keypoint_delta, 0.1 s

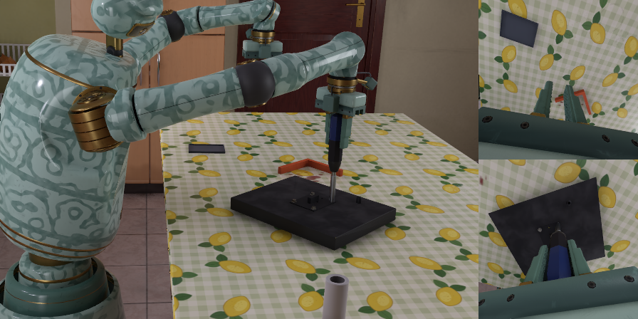R 246 427 1484, 0 100 0, 68 0 -73, 32. L 80 386 1949, 0 100 0, 98 0 18, 20. Base. Camera 617, 1 31 95, 100 -4 0

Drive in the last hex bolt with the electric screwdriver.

R500503500508499493493499508 L500500500 B500500500
